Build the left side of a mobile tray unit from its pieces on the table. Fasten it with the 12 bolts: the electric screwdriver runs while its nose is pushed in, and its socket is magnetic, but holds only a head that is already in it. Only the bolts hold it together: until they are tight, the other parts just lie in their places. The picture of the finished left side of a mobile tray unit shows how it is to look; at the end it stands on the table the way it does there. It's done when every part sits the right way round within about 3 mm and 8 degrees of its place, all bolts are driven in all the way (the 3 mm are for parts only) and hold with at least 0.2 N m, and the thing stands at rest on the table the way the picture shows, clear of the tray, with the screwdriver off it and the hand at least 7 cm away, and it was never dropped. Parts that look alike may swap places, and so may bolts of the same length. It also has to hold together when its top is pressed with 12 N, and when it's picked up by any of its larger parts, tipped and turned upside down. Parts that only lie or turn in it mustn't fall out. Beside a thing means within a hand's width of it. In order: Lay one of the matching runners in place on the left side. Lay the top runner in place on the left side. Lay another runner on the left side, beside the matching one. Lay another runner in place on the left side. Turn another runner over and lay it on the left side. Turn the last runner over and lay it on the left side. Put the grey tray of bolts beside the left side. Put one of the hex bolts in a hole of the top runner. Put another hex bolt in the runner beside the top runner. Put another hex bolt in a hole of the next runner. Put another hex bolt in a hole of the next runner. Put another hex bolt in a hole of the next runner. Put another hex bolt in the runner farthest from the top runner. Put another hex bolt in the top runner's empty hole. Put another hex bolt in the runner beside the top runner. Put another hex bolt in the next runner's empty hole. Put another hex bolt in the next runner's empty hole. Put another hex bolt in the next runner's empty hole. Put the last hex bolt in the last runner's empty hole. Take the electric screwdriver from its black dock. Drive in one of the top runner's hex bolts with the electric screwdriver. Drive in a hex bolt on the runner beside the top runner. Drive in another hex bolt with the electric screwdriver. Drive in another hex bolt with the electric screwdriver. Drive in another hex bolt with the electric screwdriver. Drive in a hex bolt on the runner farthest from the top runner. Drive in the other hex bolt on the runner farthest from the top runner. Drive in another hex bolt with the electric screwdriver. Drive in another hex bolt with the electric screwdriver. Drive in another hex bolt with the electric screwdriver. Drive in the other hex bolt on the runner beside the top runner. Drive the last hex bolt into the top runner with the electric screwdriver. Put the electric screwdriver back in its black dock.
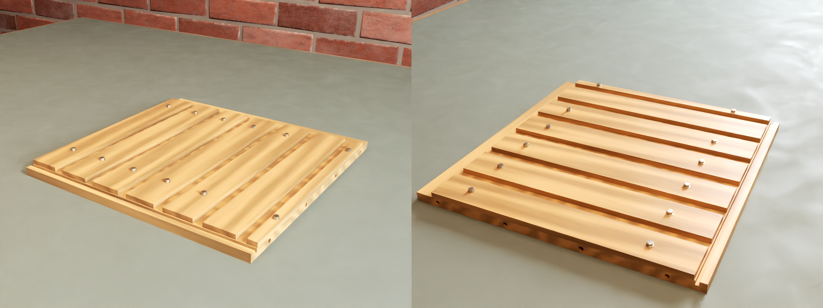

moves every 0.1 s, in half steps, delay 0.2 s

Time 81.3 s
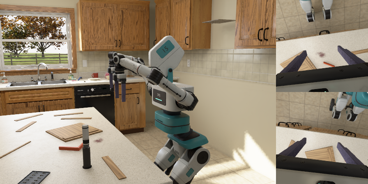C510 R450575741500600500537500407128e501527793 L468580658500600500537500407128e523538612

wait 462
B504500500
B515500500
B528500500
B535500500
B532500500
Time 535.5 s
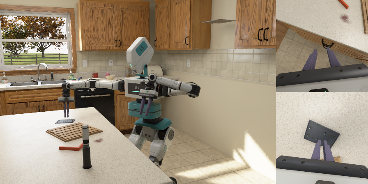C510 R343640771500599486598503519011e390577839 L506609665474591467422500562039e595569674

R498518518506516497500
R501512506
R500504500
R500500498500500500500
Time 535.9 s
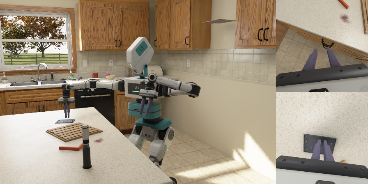C510 R342643777501600491600499503011e390577840 L506609664474591467422500562039e595569674

hold
hold
hold
hold
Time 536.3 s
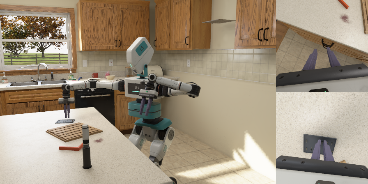C510 R342643776501600491600499503011e390577840 L506609664474591467421500562039e595569674

hold
hold
hold
hold
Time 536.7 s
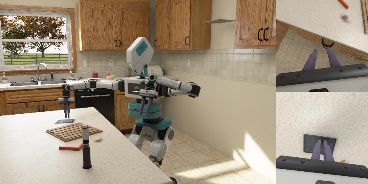C510 R342643776501600491600499503011e390577840 L506609664474591467422500562039e595569674

hold
hold
hold
hold
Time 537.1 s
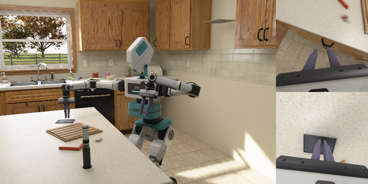C510 R342643776501600491600499503011e390577840 L506609664474591467422500562039e595569674

hold
hold
hold
hold
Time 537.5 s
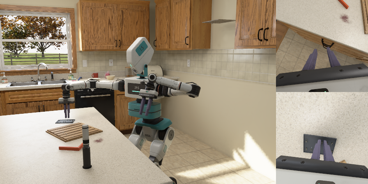C510 R342643776501600491600499503011e390577840 L506609664474591467422500562039e595569674

hold
hold
hold
hold
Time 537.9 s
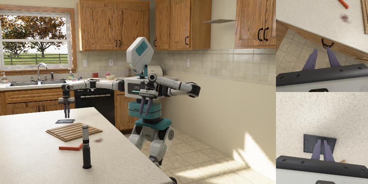C510 R342643776501600491600499503011e390577840 L506609664474591467422500562039e595569674

hold
hold
hold
hold
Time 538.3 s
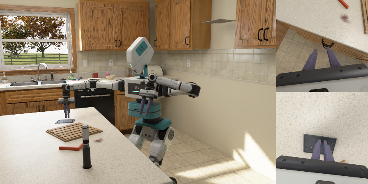C510 R342643776501600491600499503011e390577840 L506609664474591467422500562039e595569674

R500504500
R500510502
R500516502
R502520500
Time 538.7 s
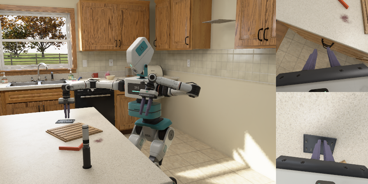C510 R342644777501600491600499503011e390577840 L506609664474591467422500562039e595569674

R502520500
R500516500
R500510500
R500506500
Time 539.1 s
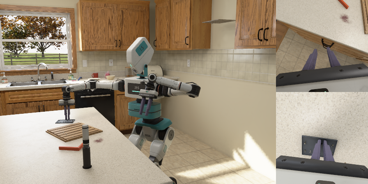C510 R342648777501600491600499503011e390578840 L506609664474591467422500562039e595569674

R500504500
hold
R500504500500500500489
hold
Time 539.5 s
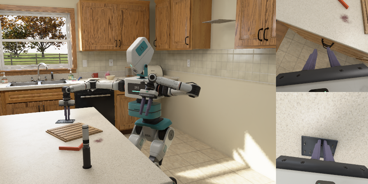C510 R342648777501600491600500503011e390579840 L507609664474591467422500562039e595569674

hold
hold
hold
hold
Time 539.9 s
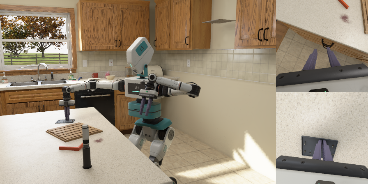C510 R342648777500600491600500503006e390579840 L506609664474591467422500562039e595569674

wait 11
R502500500
R502490500
R502476498500496502500
R501462490501488508500
R499462476500474516500
R499472460499456526500
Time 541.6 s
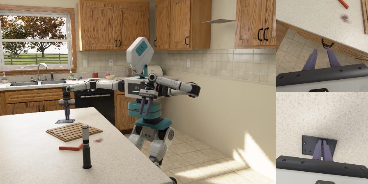C510 R343645776499600491600501505006e390578841 L506609664474591467421500562039e595569674

R500484450500444532500
R499490442500438536500
R501492437498434538500
R503494437499434540500
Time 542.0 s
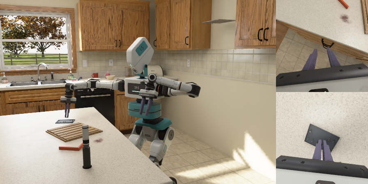C510 R343639767482598488589521540006e390577841 L506609664474591467421500562039e595569674

R503494437499434540500
R504494435498434538500
R506492435498434538500e503500510
R508492435499434540500
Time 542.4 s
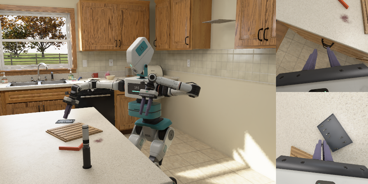C510 R343638753463589473548543576006e391578843 L506609664474591467422500562039e595569674

R510492432499434540500
R510494432498434538500
R512492434498432538500
R514490434498432538500
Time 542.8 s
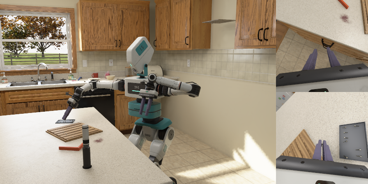C510 R345636738456576452490549586006e391579843 L506609664474591467422500562039e595569675

R515490436498434538500
R513494440498438538500e494498483
R514494444498442536500 Le498504500
R512492448498446532500e491500473
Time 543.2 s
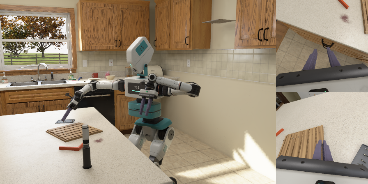C510 R348635723466564431436538567006e390580841 L506609664474591467422500562039e595568675

R513496452500450530500
R513492454500452530500e492516467
R515502454501450530500e494542462
R515506454499452528500
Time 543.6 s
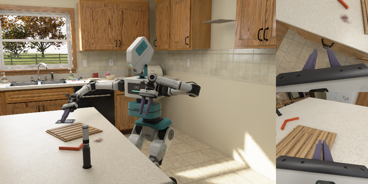C510 R350633712482557420408520534006e388582834 L506609665474591467421500562039e595569675

R512514462499466522500
R507518471500480514500
R504518481
R501512490
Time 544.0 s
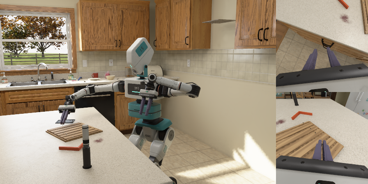C510 R353635702497555416400502505006e387589825 L506609664474591467421500562039e595570675

hold
hold
R500502502
hold
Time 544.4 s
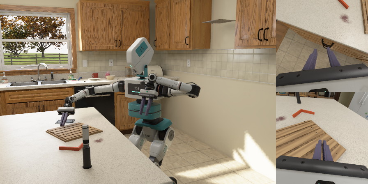C510 R353637700498555416400501503006e387590824 L506609664474591467422500562039e595570675

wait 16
R500500498
R498502484
R498502466
R500504452
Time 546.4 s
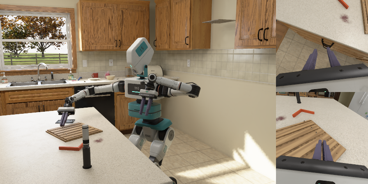C510 R353637699498555416400501503006e387590823 L506609665474591467422500562039e595570675

R500504448498500502500
R499508458
R499510476
R501510488
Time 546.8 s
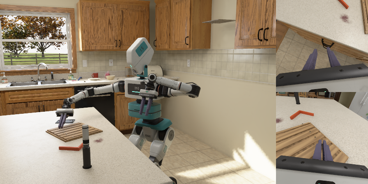C510 R353639689498554416400500503006e387592812 L506609664474591467421500562039e595570675

R499508492
R499506494
R500506498
R500504500
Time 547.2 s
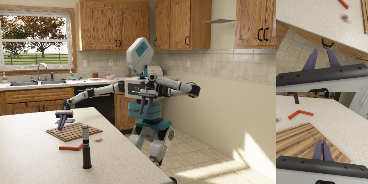C510 R353641687497554416400500503006e388593810 L506609664474591467422500562039e595570675

R500502498
R500502496
R500502496498500498500
R500500498492500499500
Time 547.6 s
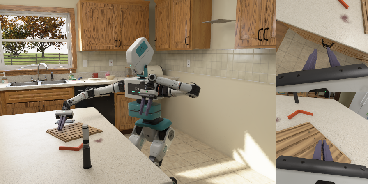C510 R353641686497554416400500503006e388594810 L506609664474591467422500562039e595570675

R500500500488500501500
R500500502484500502500
R500500502478500501500
R500502504476500499500
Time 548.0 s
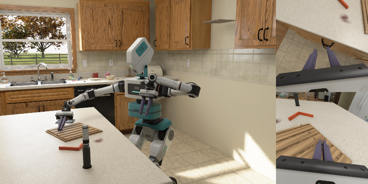C510 R353641686497547412400500503006e388598812 L506609664474591467422500562039e595570675

R500502504478500501500
R500502502482500500500
R500502502486500500500
R500502502
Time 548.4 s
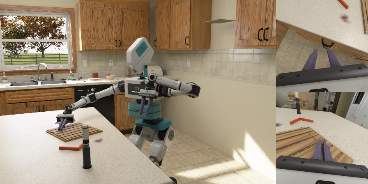C510 R353641687497532405400500503006e391608816 L506609664474591467422500562039e595570675

hold
hold
hold
hold
hold
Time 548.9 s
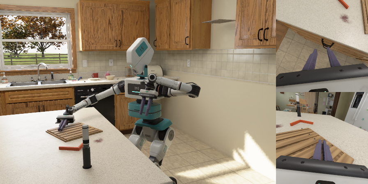C510 R353642687497529404400500503006e392610816 L506609664474591467422500562039e595570675

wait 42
R500500500500500500514
R500500500500500500508
hold
hold
hold
hold
R500496500
